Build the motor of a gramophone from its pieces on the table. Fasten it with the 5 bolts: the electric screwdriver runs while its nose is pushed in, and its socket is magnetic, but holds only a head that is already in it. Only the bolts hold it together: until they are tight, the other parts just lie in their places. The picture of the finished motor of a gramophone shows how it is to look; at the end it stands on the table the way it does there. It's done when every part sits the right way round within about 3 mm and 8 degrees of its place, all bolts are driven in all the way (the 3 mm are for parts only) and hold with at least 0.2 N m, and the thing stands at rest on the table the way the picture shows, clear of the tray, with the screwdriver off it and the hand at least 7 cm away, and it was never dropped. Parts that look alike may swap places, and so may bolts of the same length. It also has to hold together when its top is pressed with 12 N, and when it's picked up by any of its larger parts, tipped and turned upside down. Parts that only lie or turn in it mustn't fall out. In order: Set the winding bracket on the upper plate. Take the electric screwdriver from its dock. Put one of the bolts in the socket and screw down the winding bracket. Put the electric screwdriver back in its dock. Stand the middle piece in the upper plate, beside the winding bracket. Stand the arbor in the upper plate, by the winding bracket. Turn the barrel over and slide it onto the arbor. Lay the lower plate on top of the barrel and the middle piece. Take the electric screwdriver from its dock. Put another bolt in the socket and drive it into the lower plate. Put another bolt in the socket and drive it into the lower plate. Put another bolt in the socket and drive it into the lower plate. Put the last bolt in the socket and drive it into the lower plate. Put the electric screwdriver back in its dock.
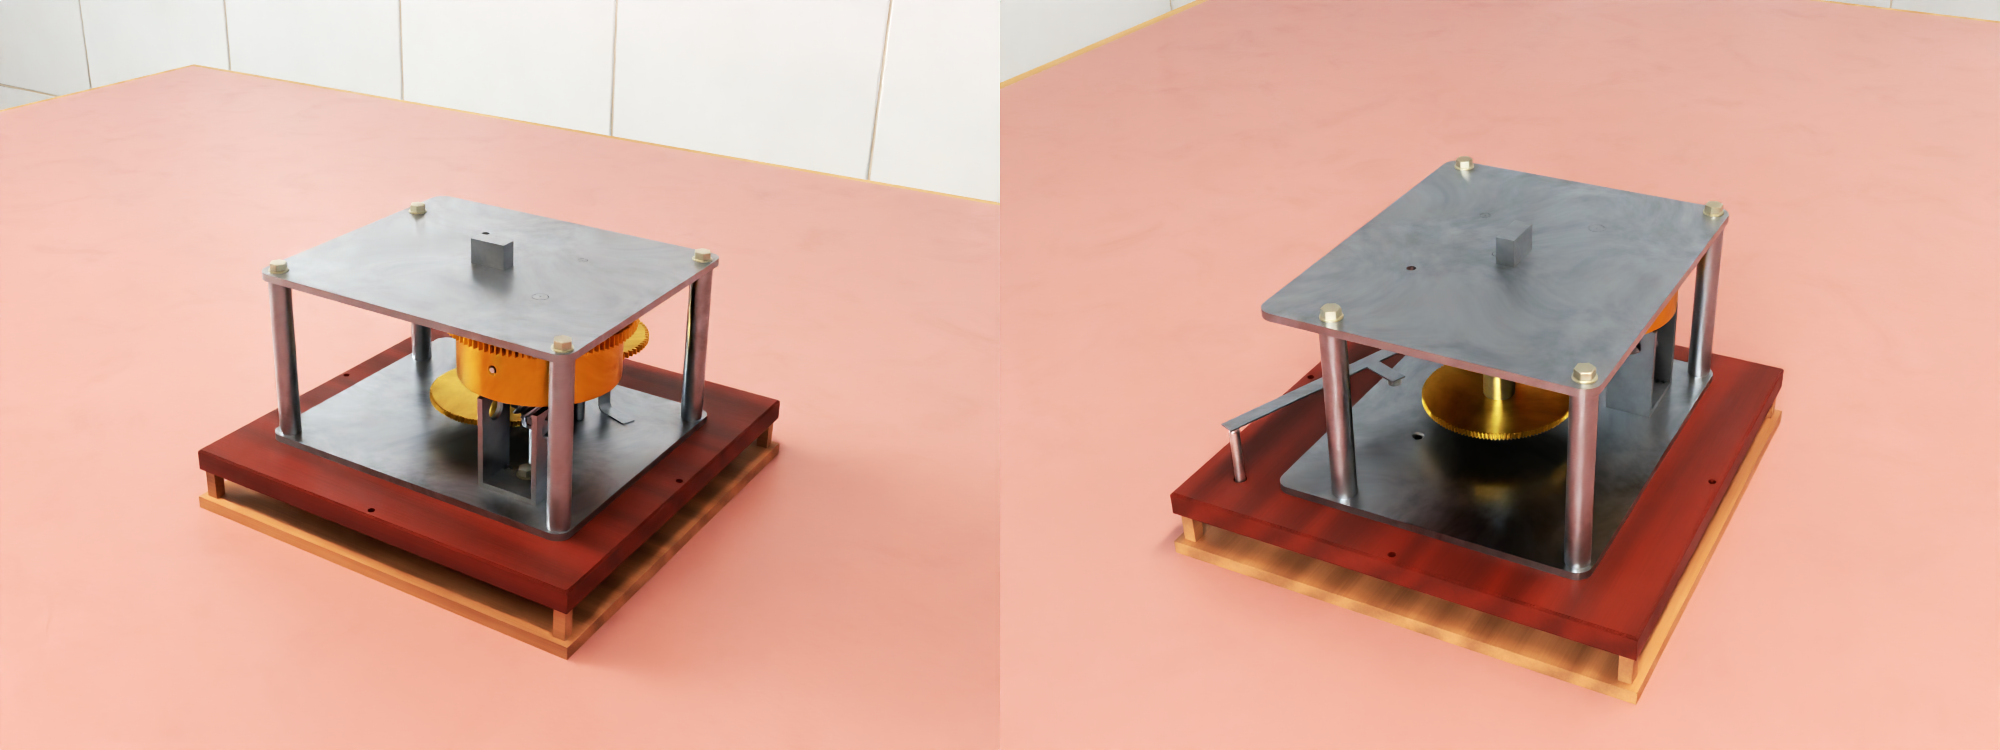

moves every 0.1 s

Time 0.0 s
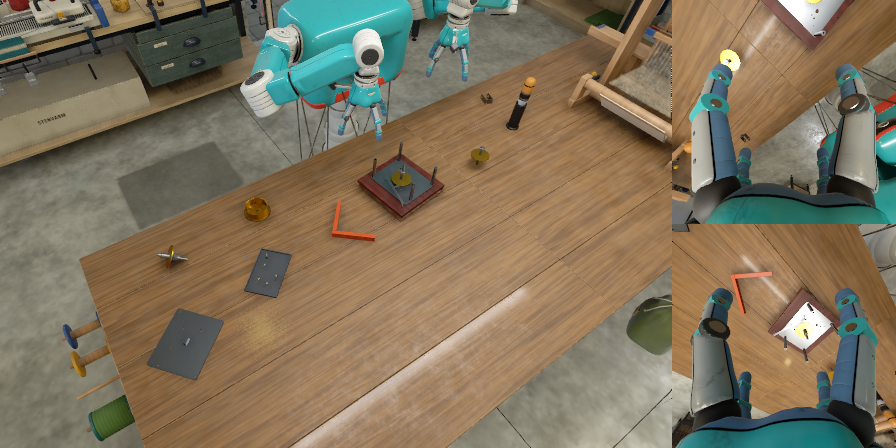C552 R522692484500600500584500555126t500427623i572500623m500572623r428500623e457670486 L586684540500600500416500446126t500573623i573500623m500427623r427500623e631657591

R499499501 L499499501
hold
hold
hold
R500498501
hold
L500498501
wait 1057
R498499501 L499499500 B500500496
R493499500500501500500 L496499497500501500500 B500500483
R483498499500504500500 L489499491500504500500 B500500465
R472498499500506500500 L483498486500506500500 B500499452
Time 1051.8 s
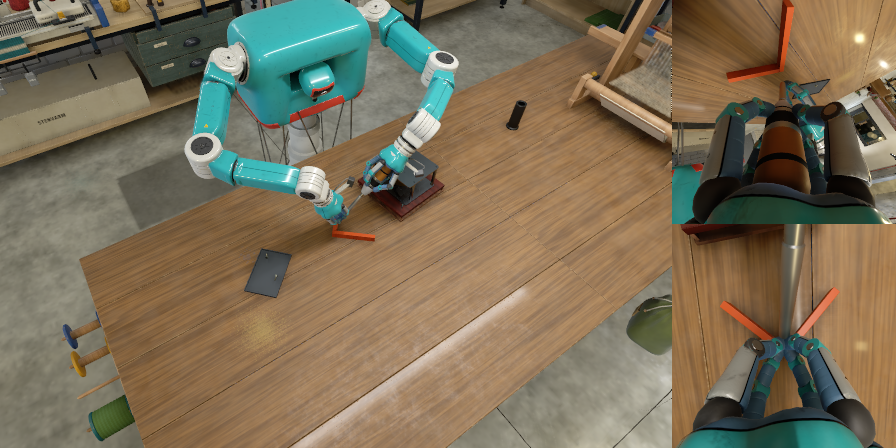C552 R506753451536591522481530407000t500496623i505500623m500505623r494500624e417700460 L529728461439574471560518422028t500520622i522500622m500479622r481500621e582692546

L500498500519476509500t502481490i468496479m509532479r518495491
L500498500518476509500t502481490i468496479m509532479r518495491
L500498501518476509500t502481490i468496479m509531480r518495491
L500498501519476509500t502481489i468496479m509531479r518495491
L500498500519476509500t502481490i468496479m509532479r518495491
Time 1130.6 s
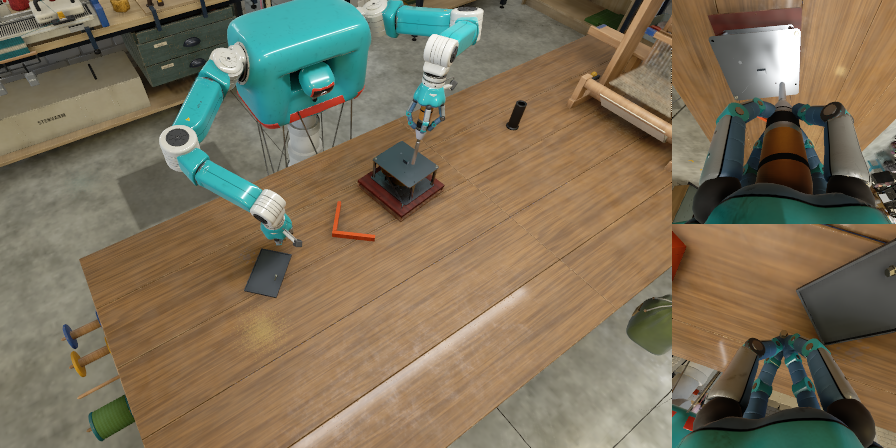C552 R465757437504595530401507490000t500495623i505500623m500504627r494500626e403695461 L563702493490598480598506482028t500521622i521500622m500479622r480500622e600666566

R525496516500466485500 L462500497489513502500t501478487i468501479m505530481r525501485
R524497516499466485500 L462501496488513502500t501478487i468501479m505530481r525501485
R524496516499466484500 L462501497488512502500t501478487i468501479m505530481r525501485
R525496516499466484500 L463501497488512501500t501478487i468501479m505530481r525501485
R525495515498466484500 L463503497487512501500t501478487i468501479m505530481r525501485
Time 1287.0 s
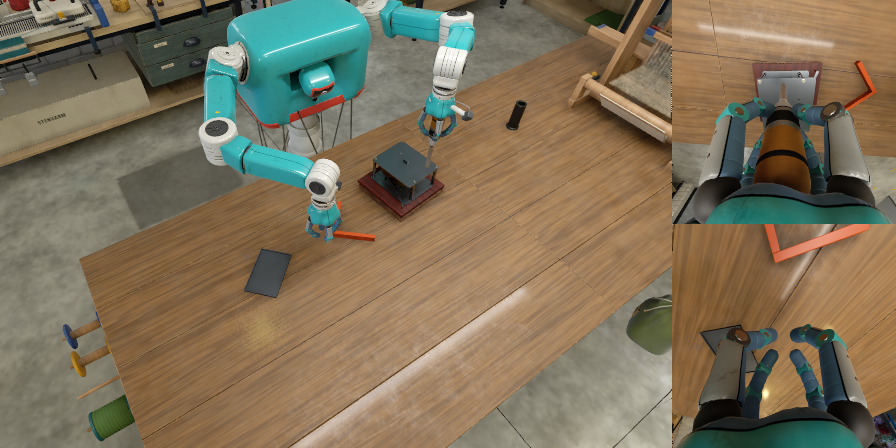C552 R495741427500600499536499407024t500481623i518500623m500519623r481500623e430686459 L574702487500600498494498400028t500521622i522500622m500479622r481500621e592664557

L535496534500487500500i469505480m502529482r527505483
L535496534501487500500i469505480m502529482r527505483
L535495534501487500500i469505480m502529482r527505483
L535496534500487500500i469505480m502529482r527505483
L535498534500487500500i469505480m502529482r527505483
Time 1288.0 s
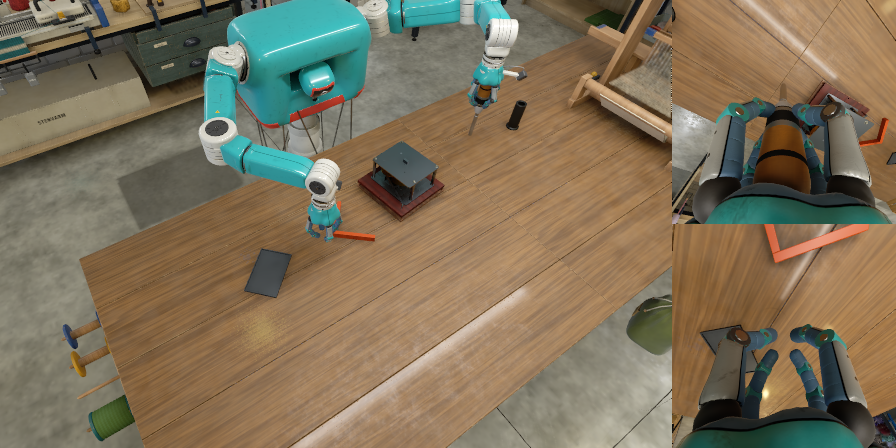C552 R495741427500600499536499407024t500481623i518500623m500519623r481500623e430686459 L613702522501600499541499409028t500521622i522500622m500479622r481500621e612665596

L535501535500487500500i469505480m502529482r527505483
L533501534500487500500i469505480m502529482r527505483
L533502534501487500500i469505480m502529482r527505483
L534502533501487499500i469505480m502529482r527505483
L535502533500487499500i469505480m502529482r527505483
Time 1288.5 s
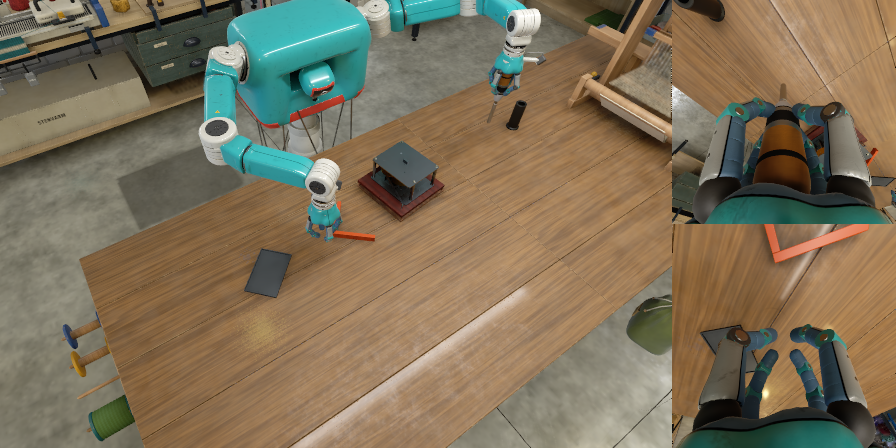C552 R495741427500600499536499407024t500481623i518500623m500519623r481500623e430686459 L633705541501600500562500422028t500521622i522500622m500479622r481500621e614666611

L535502533500487500500i469505480m502529482r527505483
L535501534500487500500i469505480m502529482r527505483
L535501533500487499500i469505480m502529482r527505483
L535501533500487499500i469505480m502529482r527505483
L535503533500487499500i469505480m502529482r527505483
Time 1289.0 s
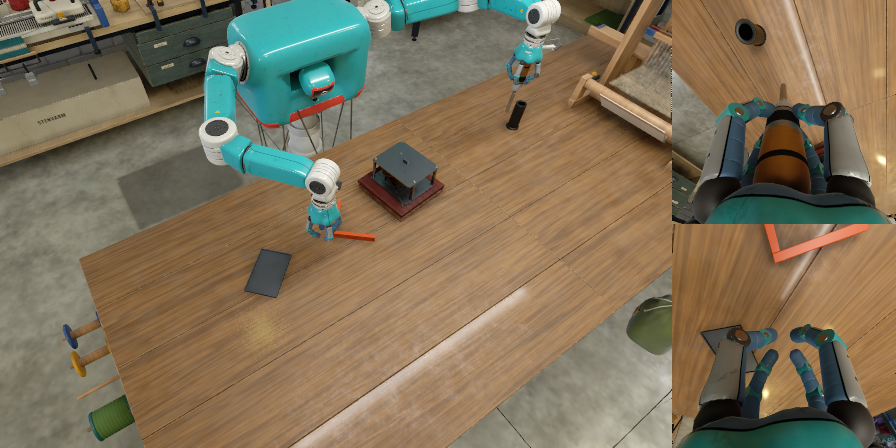C552 R495741427500600499536499407024t500481623i518500623m500519623r481500623e430686459 L655707560501600500581499442028t500521622i522500622m500479622r481500621e613666619

L534504533500488499500i469505480m502529482r527505483
L533503534501488500500i469505480m502529482r527505483
L532502533500488500500i469505480m502529482r527505483
L524501525500491499500i469505480m502529482r527505483
L515499516500494499500i469505480m502529482r527505483
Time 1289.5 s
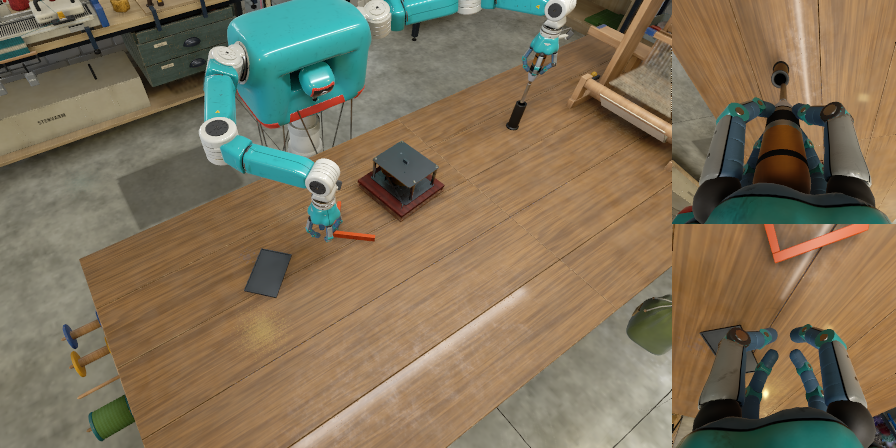C552 R495741427500600499536499407024t500481623i518500623m500519623r481500623e430686459 L672710576501600500592499460028t500521622i522500622m500479622r481500621e614668619

L506498508i469505480m502529482r527505483
Li469505480m502529482r527505483
L499497501i469505480m502529482r527505483
Li469505480m502529482r527505483
Li469505480m502529482r527505483
Li469505480m502529482r527505483
Li469505480m502529482r527505483
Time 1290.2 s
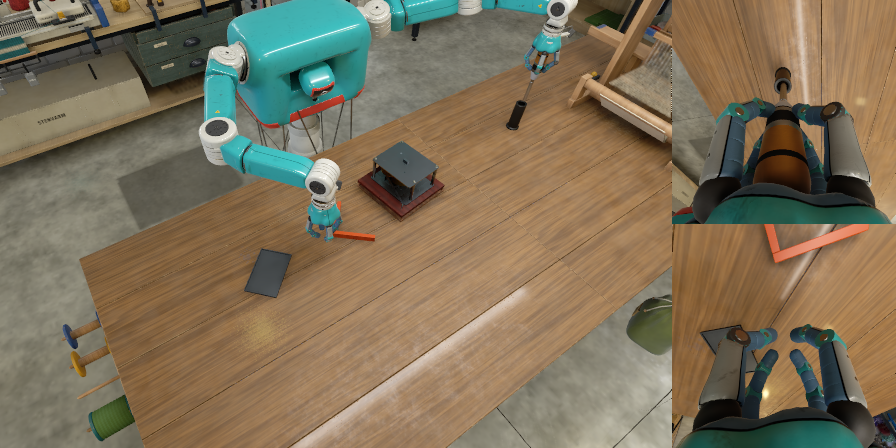C552 R495741427500600499536499407024t500481623i518500623m500519623r481500623e430686459 L675710579502600501593498463028t500521622i522500622m500479622r481500621e614668619

Li469505480m502529482r527505483
Li469505480m502529482r527505483
Li469505480m502529482r527505483
Li469505480m502529482r527505483
Li469505480m502529482r527505483
Li469505480m502529482r527505483
Li469505480m502529482r527505483
Li469505480m502529482r527505483
Li469505480m502529482r527505483
Li469505480m502529482r527505483
Li469505480m502529482r527505483
Li469505480m502529482r527505483
Li469505480m502529482r527505483
Li469505480m502529482r527505483
Li469505480m502529482r527505483
Li469505480m502529482r527505483
Li469505480m502529482r527505483
Li469505480m502529482r527505483
L499500500i469505480m502529482r527505483
L496507500i469505480m502529482r527505483e499499505
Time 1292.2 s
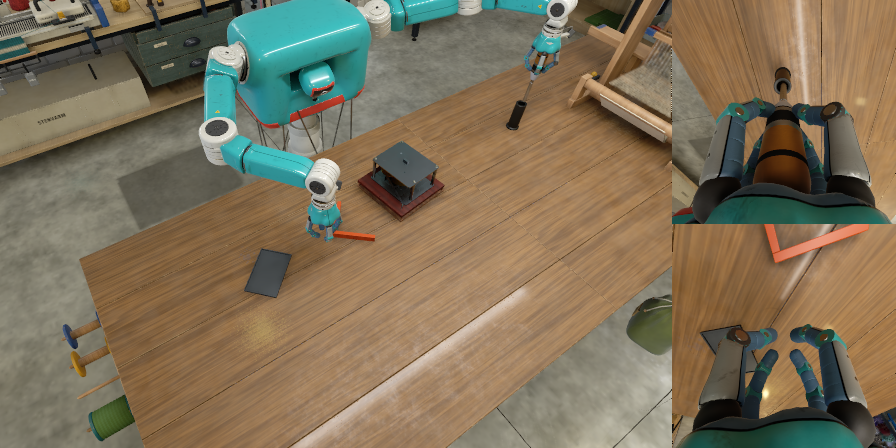C552 R495741427500600499536499407024t500481623i518500623m500519623r481500623e430686459 L674711578502600501593498463028t500521622i522500622m500479622r481500621e614669619

L495516500i469505480m502529482r527505483
L496525501i469505480m502529482r527505483
L498531501i469505480m502529482r527505483
L500532501i469505480m502529482r527505483
L500528501i469505480m502529482r527505483
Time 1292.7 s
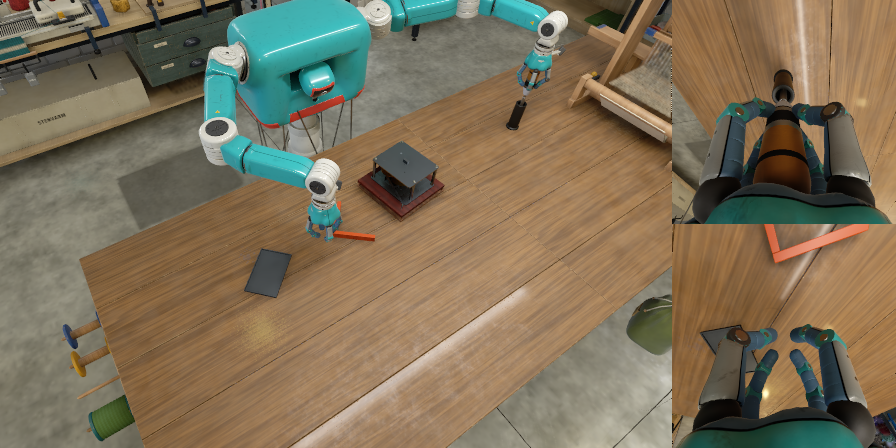C552 R495741427500600499536499407024t500481623i518500623m500519623r481500623e430687459 L673726578502600501593499463028t500521622i522500622m500479622r481500621e614672622

L500520501i469505480m502529482r527505483
L500512501i469505480m502529482r527505483
L500504501i469505480m502529482r527505483
Li469505480m502529482r527505483
Lt500478487i469505480m502529482r527505483
Li469505480m502529482r527505483
Li469505480m502529482r527505483
Li469505480m502529482r527505483
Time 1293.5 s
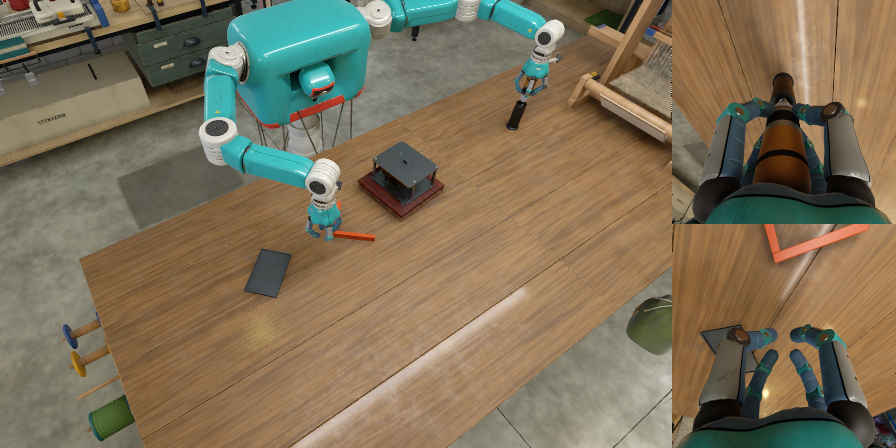C552 R495741427500600499536499407024t500481623i518500623m500519623r481500623e430687459 L674733579502600501593499463028t500521622i522500622m500479622r481500621e615675622

Li469505480m502529482r527505483
Li469505480m502529482r527505483
Li469505480m502529482r527505483
Li469505480m502529482r527505483
Li469505480m502529482r527505483
Li469505480m502529482r527505483
Li469505480m502529482r527505483
Li469505480m502529482r527505483
Li469505480m502529482r527505483
Li469505480m502529482r527505483
Li469505480m502529482r527505483
Li469505479m502529482r527505483
Li469505479m502529482r527505483
Li469505480m501529482r527505483
Li469505480m501529482r527505483
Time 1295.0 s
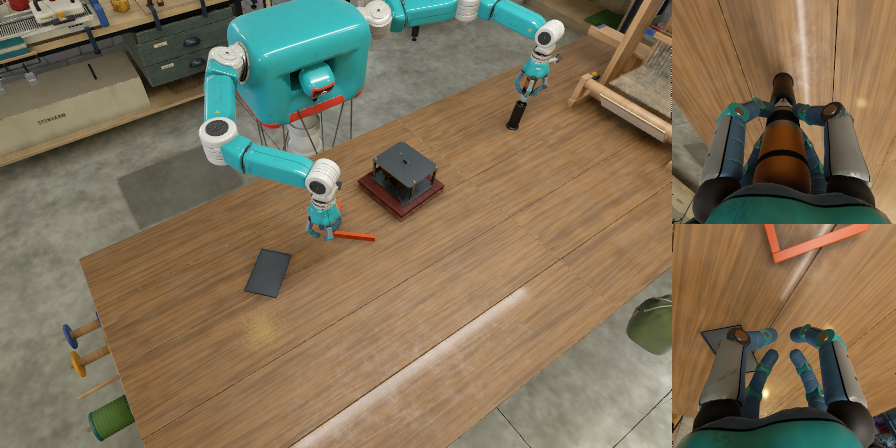C552 R495741427500600499536499407024t500481623i518500623m500519623r481500623e430687459 L674733579502600501593499463028t500521622i522500622m500479622r481500621e614675622

Li469505480m501529482r527505483
Li469505480m501529482r527505483
Li469505479m501528482r527505483
Li469505479m501528482r527505483
Li469505480m501529482r527505483
Li469505480m501529482r527505483
Li469505480m501528482r527505483
Li469505480m501528482r527505483
Li469505480m501528483r527505483
Li469505480m501528483r527505483
Li469505480m501529482r527505483
Li469505480m501529482r527505483
Li469505480m501529482r527505483
Li469505479m501528482r527505483
Li469505480m501528483r527505483
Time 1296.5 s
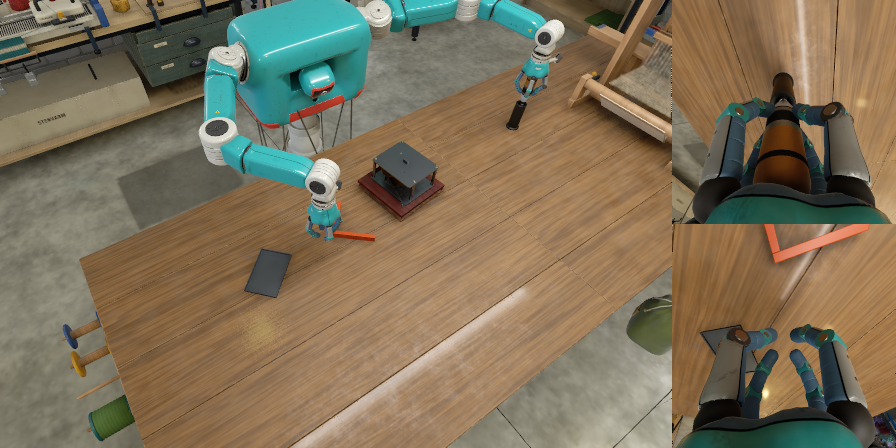C552 R495741427500600499536499407024t500481623i518500623m500519623r481500623e430687459 L674733579502600501593499463028t500520622i522500622m500479622r481500621e614675622

Li469505480m501528483r527505483
Li469505480m501529483r527505483
Li469505480m501529482r527505483
Li469505480m501529482r527505483
Li469505480m501529482r527505483
Li469505480m501529482r527505483
Li469505480m501529482r527505483
Li469505480m501529482r527505483
Li469505480m501529482r527505483
Li469505480m501529482r527505483
Li469505480m501529482r527505483
Li469505480m501529482r527505483
Li469505480m501529482r527505483
Li469505480m501529482r527505483
Li469505480m501529482r527505483
Li469505480m501529482r527505483
Li469505480m501529482r527505483
Li469505480m501529482r527505483
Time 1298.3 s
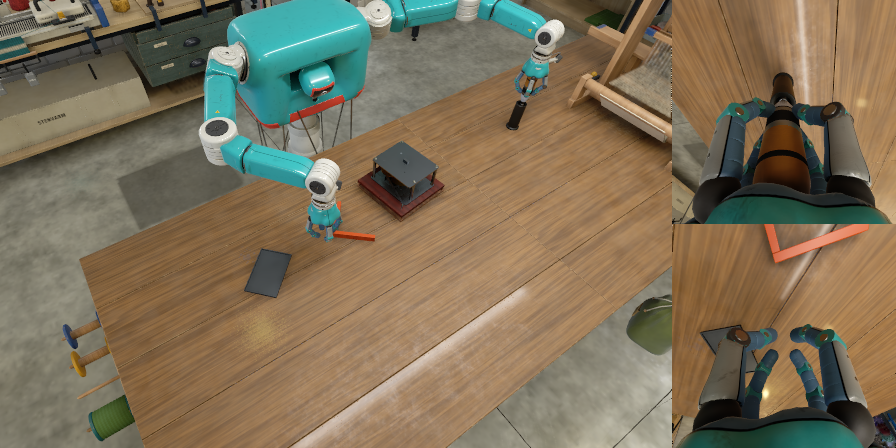C552 R495741427500600499536499407024t500481623i518500623m500519623r481500623e430687459 L674733579502600501593499463028t500520622i522500622m500479622r481500621e614675622

Li469505480m501529482r527505483
L499498500i469505480m501529482r527505483
L498500500i469505480m501529482r527505483
L497502500i469505480m501529482r527505483
L498502501i469505480m501529482r527505483
L499502501i469505480m501529482r527505483
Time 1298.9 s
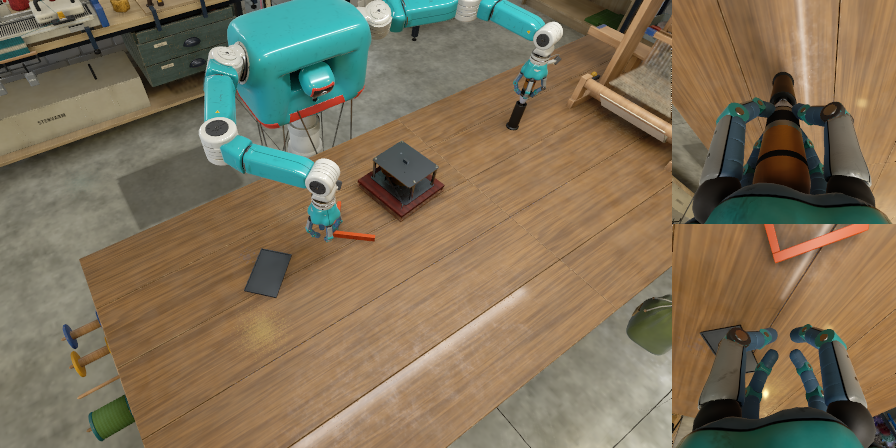C552 R495741427500600499536499407024t500481623i518500623m500519623r481500623e430687459 L673735578502600501593498463028t500520622i522500622m500479622r481500621e614675623

L498503501i469505480m501529482r527505483
L498503501i469505480m501529482r527505483
L499502501i469505480m501529482r527505483
L500502501i469505480m501529482r527505483
L500503501i469505480m501529482r527505483
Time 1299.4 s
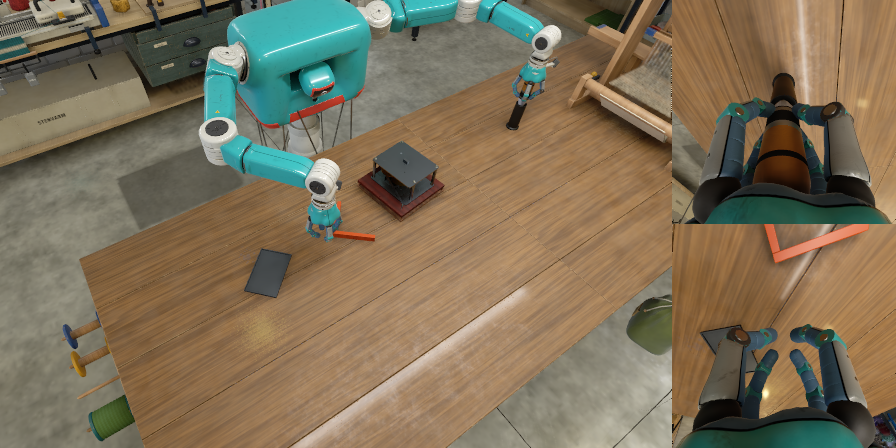C552 R495741427500600499536499407024t500481623i518500623m500519623r481500623e430687459 L673737578502600501593499463028t500520622i522500622m500479622r481500621e615676623

L500503500i469505480m501529482r527505483
Li469505480m501529482r527505483
L499497501i469505480m501529482r527505483
Li469505480m501529482r527505483
Lt500478488i469505480m501529482r527505483
Li469505480m501529482r527505483
Li469505480m501529482r527505483
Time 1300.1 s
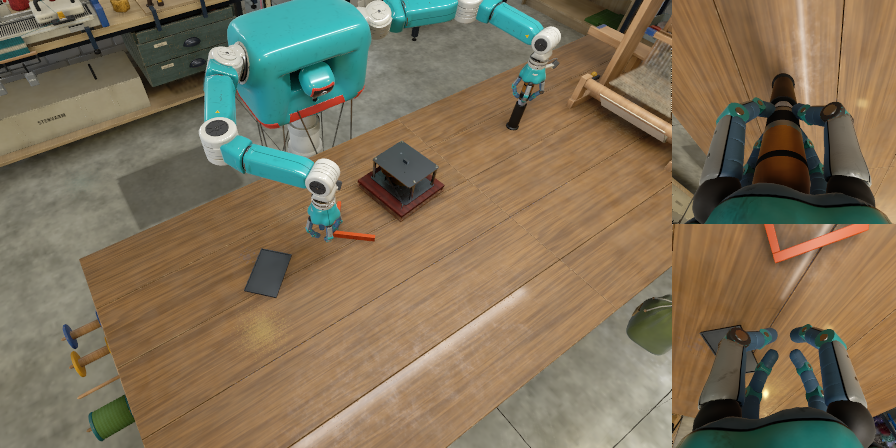C552 R495741427500600499536499407024t500481623i518500623m500519623r481500623e430687459 L673738578502600501593498463028t500520622i522500622m500479622r481500621e615676623

Li469505480m501529482r527505483
Li469505480m501529482r527505483
Li469505480m501529482r527505483
Li469505480m501529482r527505483
Li469505480m501529482r527505483
Li469505480m501529482r527505483
Li469505480m501529482r527505483
L500499500t500485493i478502489m501520490r519502491
Lt500496498i494501498m500505498r505501498
L500498500t500501500i501500500m500499500r499500500
Lt500502500i502500500m500498500r498500500
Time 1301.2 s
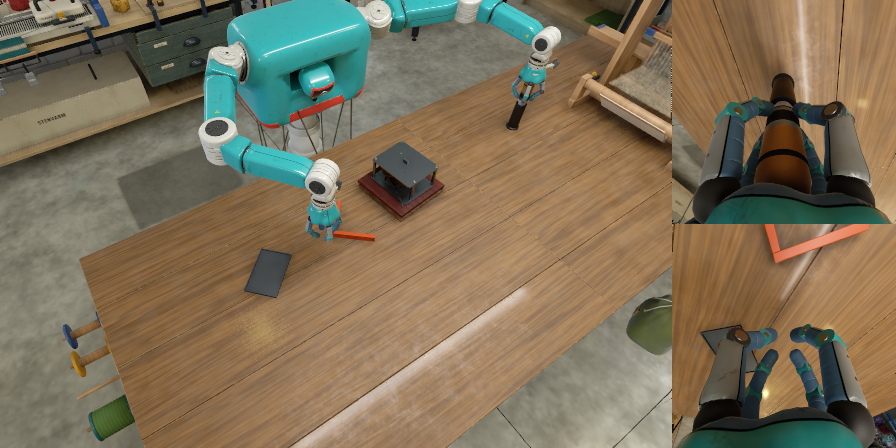C552 R495741427500600499536499407024t500481623i518500623m500519623r481500623e430687459 L673738578502600501593498463031t500522622i523500622m500477622r479500622e615677622

Lt500502500
hold
Lt500505500i505500500m500495500r494500500
L500499502t500510501i511500501m500489501r489500501
L500499503t500506501i507500501m500492501r492500501
Lt500512501i512500501m500487501r487500501
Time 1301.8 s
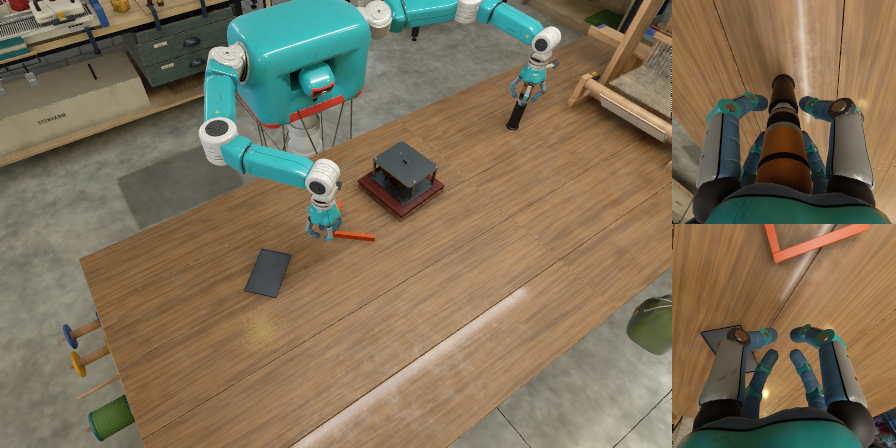C552 R495741427500600499536499407024t500481623i518500623m500519623r481500623e430687459 L673739579502600501593498463049t500531623i532500623m500469623r470500622e615677622

Lt500510500i510500500m500490500r488500500
Lt500509500m500492500r490500500
hold
L499498501
L499495501
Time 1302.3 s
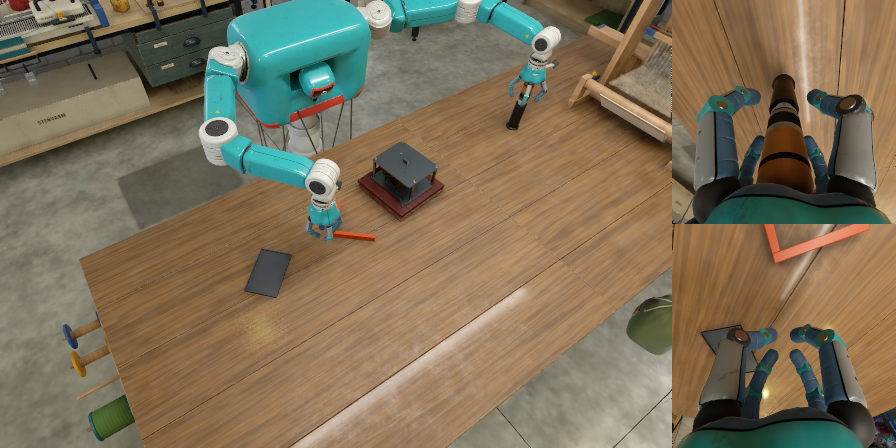C552 R495741427500600499536499407024t500481623i518500623m500519623r481500623e430687459 L673739579502600501593498463069t500541623i541500623m500459623r459500623e615677623

L499486501500500501500
L499475501
L500465500499500501500
L500460500499500502500
L500456500500500501500
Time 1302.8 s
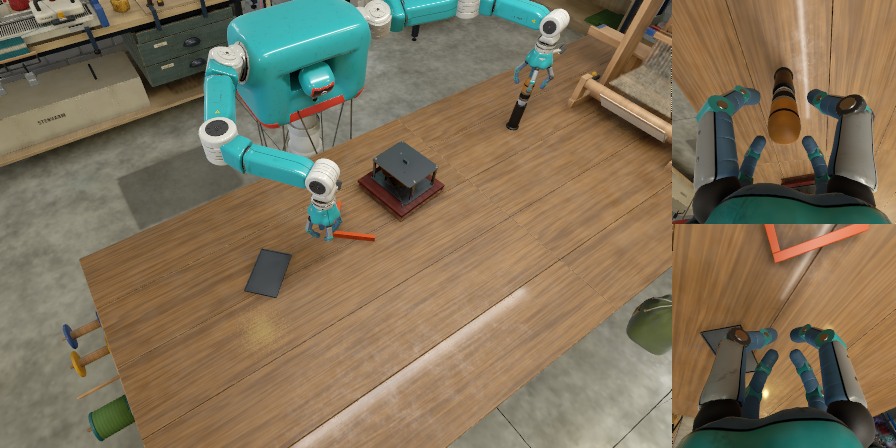C552 R495741427500600499536499407024t500481623i518500623m500519623r481500623e430687459 L673722579499600500593500463069t500541623i542500623m500459623r459500623e614672622

L499459500
L499470501
L500481501
L500491500
hold
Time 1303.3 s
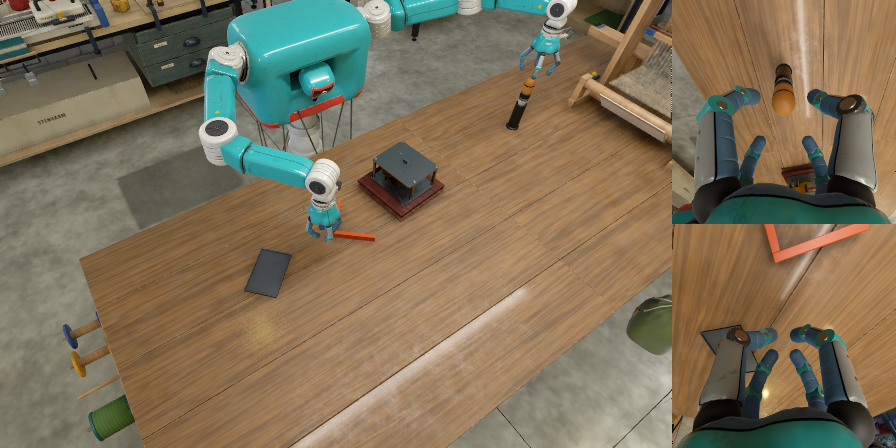C552 R495741427500600499536499407024t500481623i518500623m500519623r481500623e430687459 L673711578500600500593500463069t500541623i542500623m500459623r459500623e614668619

L499498501
hold
hold
hold
hold
hold
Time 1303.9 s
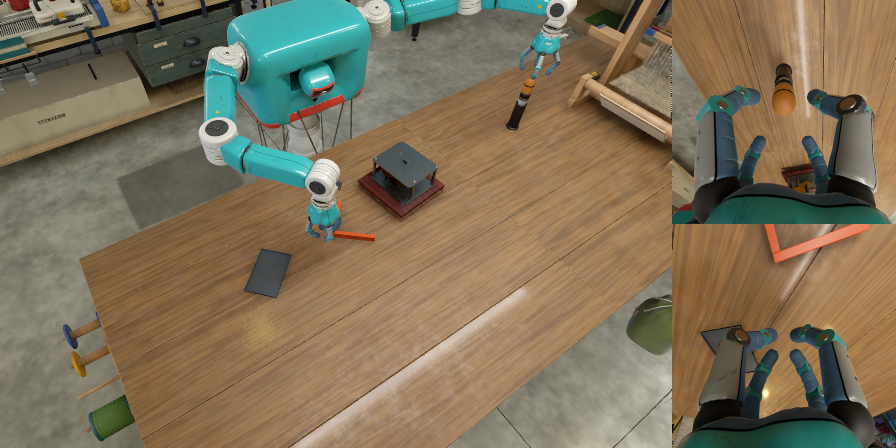C552 R495741427500600499536499407024t500481623i518500623m500519623r481500623e430687459 L673711579500600500593500463069t500541623i542500623m500459623r459500623e614668619

hold
hold
hold
hold
hold
